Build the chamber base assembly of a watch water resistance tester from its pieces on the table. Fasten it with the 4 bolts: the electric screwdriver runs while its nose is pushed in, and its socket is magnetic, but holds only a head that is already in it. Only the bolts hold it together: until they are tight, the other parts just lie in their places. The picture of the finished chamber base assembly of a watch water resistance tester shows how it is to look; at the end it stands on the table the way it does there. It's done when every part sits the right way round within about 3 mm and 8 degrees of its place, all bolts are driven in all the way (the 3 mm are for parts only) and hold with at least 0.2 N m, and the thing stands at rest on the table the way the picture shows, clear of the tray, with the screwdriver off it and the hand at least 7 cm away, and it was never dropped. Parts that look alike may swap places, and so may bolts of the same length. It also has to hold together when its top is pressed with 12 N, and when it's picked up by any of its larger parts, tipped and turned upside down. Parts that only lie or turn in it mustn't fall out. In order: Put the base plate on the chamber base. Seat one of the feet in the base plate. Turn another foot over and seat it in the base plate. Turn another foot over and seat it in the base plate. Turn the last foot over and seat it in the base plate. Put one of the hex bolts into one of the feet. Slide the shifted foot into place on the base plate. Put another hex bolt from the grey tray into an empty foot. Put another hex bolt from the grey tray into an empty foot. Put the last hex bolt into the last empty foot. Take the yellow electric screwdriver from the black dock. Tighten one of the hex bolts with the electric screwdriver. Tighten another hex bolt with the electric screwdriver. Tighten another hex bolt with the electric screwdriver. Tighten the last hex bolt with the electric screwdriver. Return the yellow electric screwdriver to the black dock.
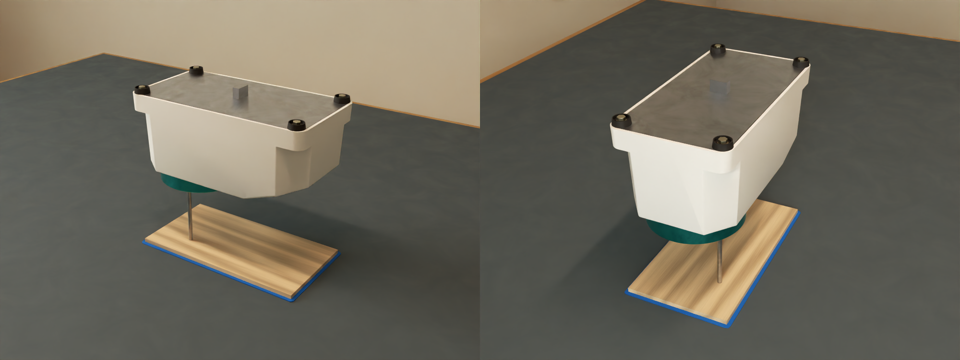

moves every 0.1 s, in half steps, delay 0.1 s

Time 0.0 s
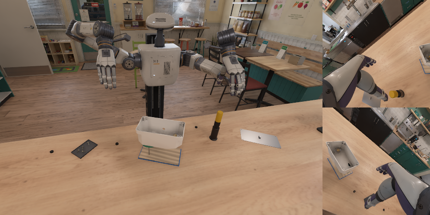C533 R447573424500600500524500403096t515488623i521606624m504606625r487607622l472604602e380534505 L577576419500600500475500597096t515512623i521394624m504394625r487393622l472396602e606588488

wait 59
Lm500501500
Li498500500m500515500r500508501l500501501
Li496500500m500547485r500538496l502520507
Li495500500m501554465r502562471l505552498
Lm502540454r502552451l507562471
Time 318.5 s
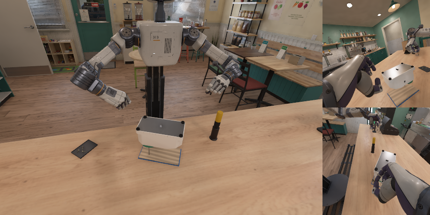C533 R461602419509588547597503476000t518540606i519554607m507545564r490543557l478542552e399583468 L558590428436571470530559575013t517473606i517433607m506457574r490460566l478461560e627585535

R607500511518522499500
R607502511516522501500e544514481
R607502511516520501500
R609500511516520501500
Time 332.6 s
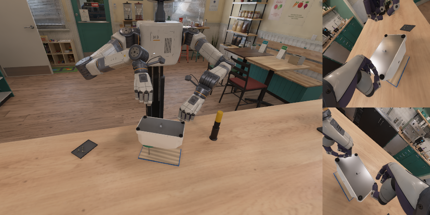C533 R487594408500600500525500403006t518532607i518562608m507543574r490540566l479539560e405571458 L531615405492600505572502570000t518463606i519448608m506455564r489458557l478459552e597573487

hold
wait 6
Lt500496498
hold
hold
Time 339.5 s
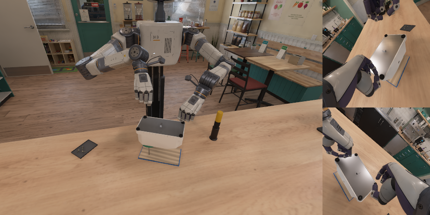C533 R487594408500600500525500403006t518532607i518562608m507543574r490540566l479539560e405571458 L531615405492600505572502570000t517463606i519448608m506455564r489458557l478459552e597573487

L499504504495500505500
L499508506491500506500
R500500500 L497508507489500508500
L497506507491500507500
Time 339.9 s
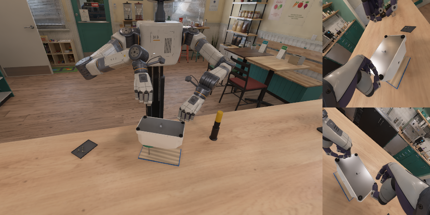C533 R487594408500600500525500403006t518532607i518562608m507543574r490540566l479539560e405571458 L530616406488599499571509569000t517463606i519448608m506455564r489458557l478459552e599576490

hold
hold
hold
hold
hold
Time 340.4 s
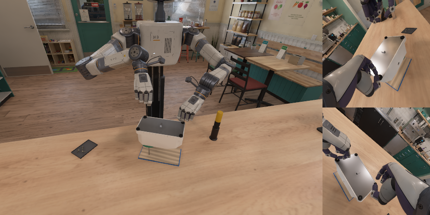C533 R487594408500600500525500403006t518532607i518562608m507543574r490540566l479539560e405571458 L530617406487599497571511569000t517463606i519448608m506455564r489458557l478459552e600577491

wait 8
Li500503498
hold
hold
hold
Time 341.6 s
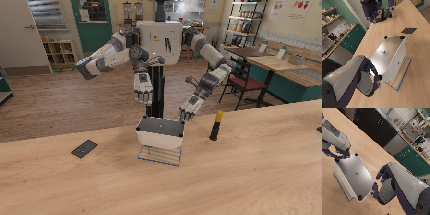C533 R487594408500600500525500403006t518532607i518562608m507543574r490540566l479539560e405571458 L530617406487599497571511569000t517463606i519448608m506455564r489458557l478459552e600577491

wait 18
L500502500
R500504500 L500504500
R500508500 L500508500
R500508500
L500504500
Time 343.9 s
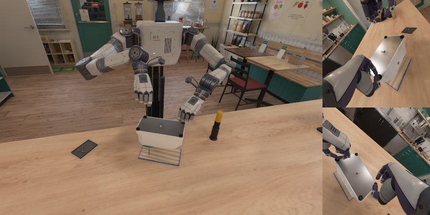C533 R487595408500600500525500403006t518532607i518562608m507543574r490540566l479539560e405571458 L530618406487599498571511569000t517463606i519448608m506455564r489458557l478459552e600577491

hold
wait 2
Li501503499
hold
hold
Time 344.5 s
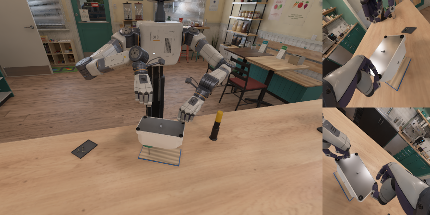C533 R487595408500600500525500403006t518532607i518562608m507543574r490540566l479539560e405572458 L530618406487599497571511569000t517463606i519448608m506455564r489458557l478459552e600578491

hold
hold
hold
L502498500
hold
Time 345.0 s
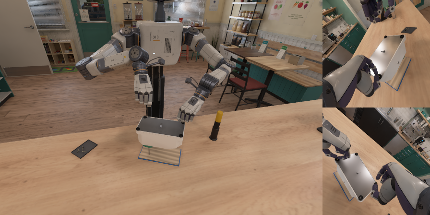C533 R487595408500600500525500403006t518532607i518562608m507543574r490540566l479539560e405572458 L530618406487599497571511569000t517463606i520448608m506455564r489458557l478459552e600577491

L502498498
hold
hold
hold
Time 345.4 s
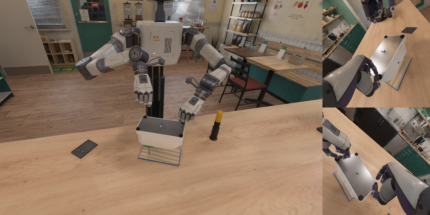C533 R487595408500600500525500403006t518532607i518562608m507543574r490540566l479539560e405572458 L530617406487599497571511569000t517463606i520448608m506455564r489458557l478459552e600577491

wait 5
L498500502
hold
hold
hold
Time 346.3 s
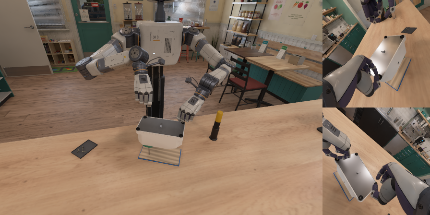C533 R487595408500600500525500403006t518532607i518562608m507543574r490540566l479539560e405572458 L530617406487599497571511569000t517463606i520448608m506455564r489458557l478459552e600577491

hold
hold
hold
Lt501496498
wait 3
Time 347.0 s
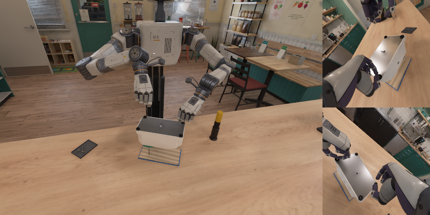C533 R487595408500600500525500403006t518532607i518562608m507543574r490540566l479539560e405572458 L530617406487599497571511569000t517463606i520448608m506455564r489458557l478459552e600577491

R500502500 L500502500i500504498
R500506500 L500506500
R500506500 L500508500
Li501504497
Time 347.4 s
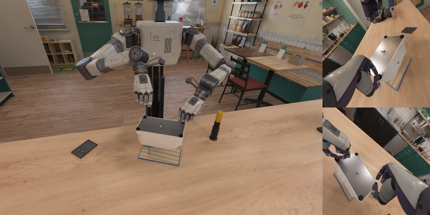C533 R487595408500600500525500403006t518532607i518562608m507543574r490540566l479539560e405572458 L530618406487599497571511569000t517463606i519448608m506455564r490458557l478459552e600578491

Lt500496499i500503498
Li500503498
hold
hold
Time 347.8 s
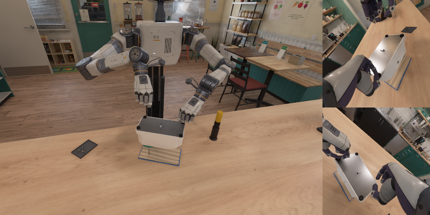C533 R487596408500600500525500403006t518532607i518562608m507543574r490540566l479539560e405572458 L531619406487599497571511569000t518461606i519450607m506455564r489458557l478458552e600578491

Li501503498
hold
R500498500 L498496498
R498492500 L498490498
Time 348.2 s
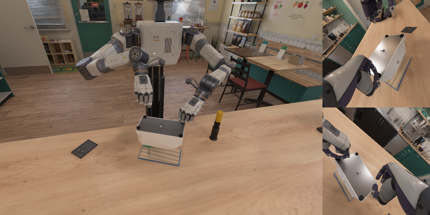C533 R487596408500600500525500403006t518532607i518562608m507543574r490540566l479539560e405572458 L531619406487599497571511569000t518461606i520450607m506455564r489458557l479458552e600578491

R498488500e500486500 L498486500e500486500
R498490500 L498490500
R500498500 Lt501497499i500502499
hold
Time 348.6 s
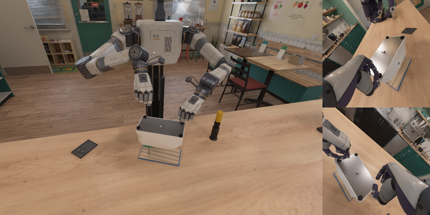C533 R487594409500600500525500403006t518532607i518562608m507543574r490540566l479539560e405570458 L530616406487599497571511569000t517460606i520451607m506455564r489458557l479458552e600576491

R500498498 Lt501497499
R500498500
L500498500
hold
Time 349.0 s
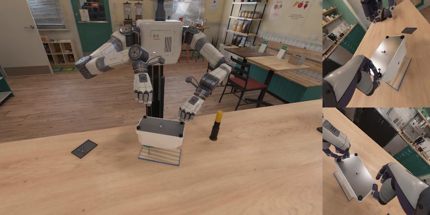C533 R487594408500600500525500403006t518532607i518562608m507543574r490540566l479539560e405570458 L530617406487599498571511569000t517460606i520451607m506455564r489458557l479458552e600576491

hold
hold
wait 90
L500500500500494500500t500500499i499498499m500500502r500500501l500501501
L500500500500488498500t500507502i498489501m500501505r501501505l500502504
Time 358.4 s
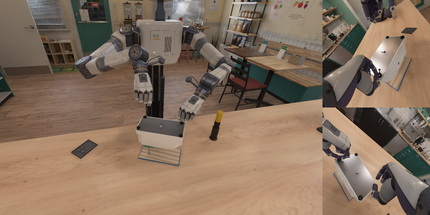C533 R487594408500600500525500403006t518532607i518562608m507543574r490540566l479539560e405570458 L530616406487599497571511569000t517460606i520451607m506455564r489458557l479459552e600576491

L498500500502478498500t499514501i498486500m500501508r501501505l500501505
L498498498503468495500t499514501i498485501r500501506l500501505
L498500498505456493500i499489500m500500505r500501505l500501504
L498500500505446491500m500500502
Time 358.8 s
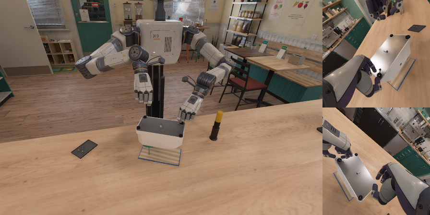C533 R487594408500600500525500403006t518532607i518562608m507543574r490540566l479539560e405570458 L530616406489599497560509579011t517472607i518436607m506457572r490459563l479460557e601576491

L496500501507440491500
L496498499507438493500
L496500499505444493500
L498502498503454493500
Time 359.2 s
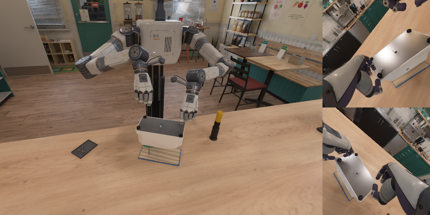C533 R487594409500600500525500403006t518532607i518562608m507543574r490540566l479539560e405570458 L530616406496600498518502598017t517475607i517430607m506457574r490460566l479461560e595576488

L498502500503468493500
L498500500503478495500
L500500500502488498500
hold
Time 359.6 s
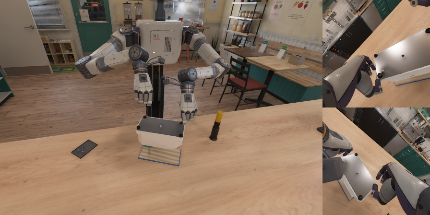C533 R487594408500600500525500403006t518532607i518562608m507543574r490540566l479539560e405570458 L530617406500600500497500600017t517475607i517430607m506457574r490460566l479461560e592577486

hold
L500500500
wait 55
Lt501500499i500501500
L500504500
L500506500
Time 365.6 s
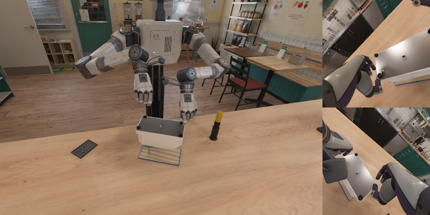C533 R487594408500600500525500403006t518532607i518562608m507543574r490540566l479539560e405570458 L530617406500600500496500600017t517475606i517431607m506457574r490460566l479461560e591577486

L500510500
L498510500
L498512500
L498510500
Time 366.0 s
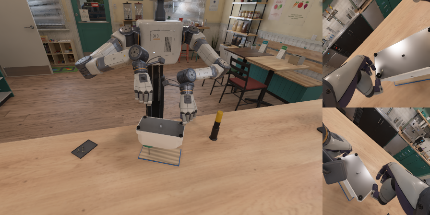C533 R487594408500600500525500403006t518532607i518562608m507543574r490540566l479539560e405570458 L530618406500600500496500600016t517475606i517431607m506457574r490460566l479461560e591577487

L500510500e502496500
L500508500
L500506500
L500506502
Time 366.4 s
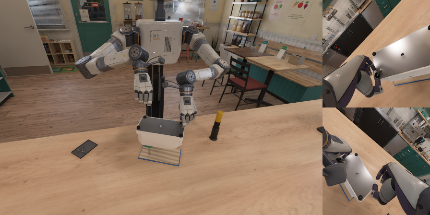C533 R487594408500600500525500403006t518532607i518562608m507543574r490540566l479539560e405570458 L530620406500600500496500600016t517475606i517431607m506457574r490460566l479461560e591578487

L500506500
L500506500
hold
L500500500
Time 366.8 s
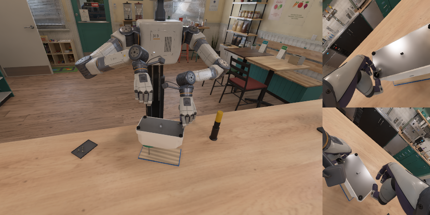C533 R487594409500600500525500403006t518532607i518562608m507543574r490540566l479539560e405570458 L530621406500600500496500600016t517475606i517431607m506457574r490460566l479461560e591578487

hold
Li500500501
hold
hold
Li499500501
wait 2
Lt500495500i500505500
Lt500490500i501505500
Lt500495501i501505500
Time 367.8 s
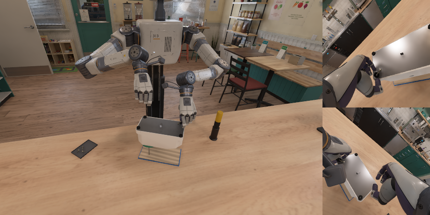C533 R487594409500600500525500403006t518532607i518562608m507543574r490540566l479539560e405570458 L530621406500600500496500600012t517473606i517434608m506457574r490460566l479461560e591578487

Lt500499500i501505500
Lt500501500
Lt500499500
Lt500497500
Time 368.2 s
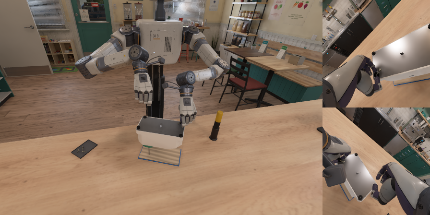C533 R487594409500600500525500403006t518532607i518562608m507543574r490540566l479539560e405570458 L530621406500600500496500600006t517469606i518439608m506457574r490460566l479461560e591578487

Lt500500499i500502499r500500499
Lt500499499i500503499m500500497r500500497l500500498
Ll501500497
Lt500497499i500503499m500500497r500500497
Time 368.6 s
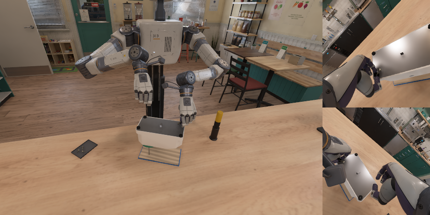C533 R487594408500600500525500403006t518532607i518562608m507543574r490540566l479539560e405570458 L530621406500600500496500600005t517468606i518440607m506457572r490460564l479461559e591578487

Lm500500497r500500497l501500497
Lm500500497r500500497
Lm500500497r500499498l500499498
L500502500r500499498
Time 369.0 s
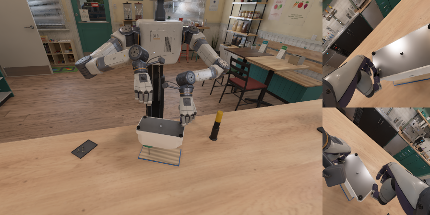C533 R487594409500600500525500403006t518532607i518562608m507543574r490540566l479539560e405570458 L530621406500600500496500600005t517468606i518440608m507456568r490460561l479461555e591578487

Lm500499498
L500500500r500499499l500499499
L502500502
hold
L502498502i501504498
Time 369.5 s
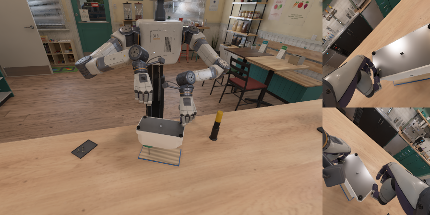C533 R487594408500600500525500403006t518532607i518562608m507543574r490540566l479539560e405570458 L530621406500600500496500600005t517468606i518440608m506455566r490459559l479459554e591578487

L503498504
L505498503
L505498503
hold
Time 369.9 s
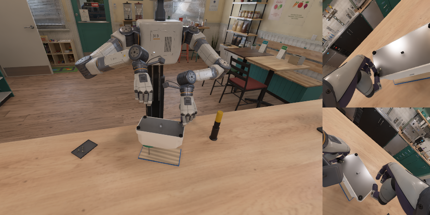C533 R487594408500600500525500403006t518532607i518562608m507543574r490540566l479539560e405570458 L531621407500600500496500600005t517468606i518440608m506455566r490459559l479459554e592578487

L502498502
hold
hold
hold
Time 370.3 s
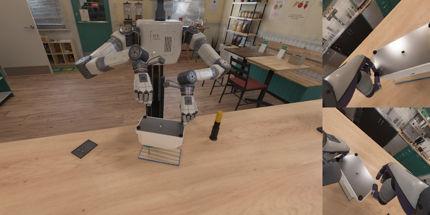C533 R487594408500600500525500403006t518532607i518562608m507543574r490540566l479539560e405570458 L531620407500600500496500600005t517468606i518440608m506455566r490459559l479459554e592578488

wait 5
R500502500 L500502500
R500504500 L500504500
R500504500
hold
hold
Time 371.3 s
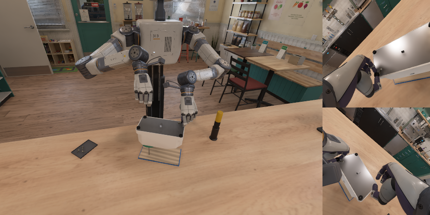C533 R487594408500600500525500403006t518532607i518562608m507543574r490540566l479539560e405570459 L531621407500600500496500600005t517468606i518440608m506455566r490459559l479459554e592578488

Lt500499499
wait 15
Li500502499
Lt501500500i500501500
Lt500503501i500498500
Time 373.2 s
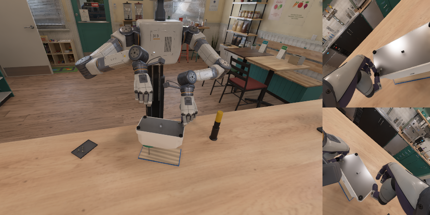C533 R487594408500600500525500403006t518532607i518562608m507543574r490540566l479539560e405570459 L531621407500600500496500600005t517468606i518440608m506455566r490459559l479459554e592578488

Lt500505501i500495500
Lt499506500i499492500m500500502r500500502l500501501
Li499494500m500501505r500501504l500501502
Lm500500505r500501505
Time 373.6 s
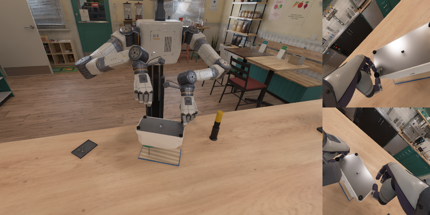C533 R487594408500600500525500403006t518532607i518562608m507543574r490540566l479539560e405570459 L531621407500600500496500600012t518472607i518435608m506456566r490459560l479460554e592578488

Lm500501505r500501504l500500502
Lt500499500l500500502
Li500501500m500500502r500500502
Lm500500501l500501503
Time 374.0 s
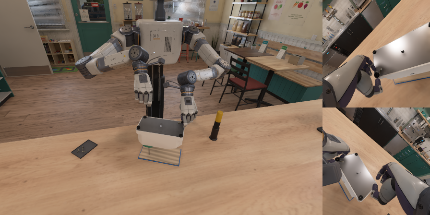C533 R487594408500600500525500403006t518532607i518562608m507543574r490540566l479539560e405570459 L531621407500600500496500600014t517474607i517432608m506457573r490460566l479460557e592578488

hold
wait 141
R502498502500498498500t499496499i499505500
R507490505497494494500
R514478510496488488500
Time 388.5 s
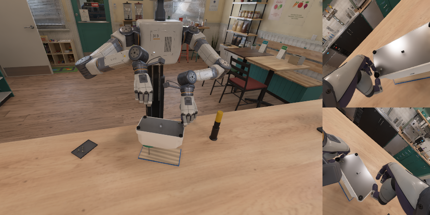C533 R487594409500600500525500403008t518531607i518563608m507543574r490540566l479539560e405570459 L531621407500600500496500600014t517473607i517433608m506457574r490460566l479461559e592578488

R523466515493480481500i500501500
R532452521490474473500
R541436528488466465500
R550424533485458458500
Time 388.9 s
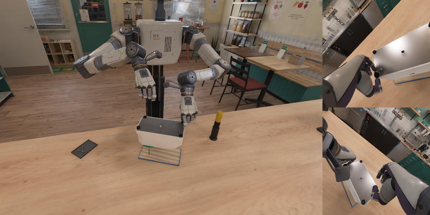C533 R492587411513599496537491408012t517528606i517567608m507543574r490540566l479539560e402570461 L531621407500600500496500600014t517473607i517433608m506457574r490460566l479461559e592578488

R554422534485456454500
R554422534485454454500
R554424532485454454500 L500496500
R551430526485458456500 L500492500
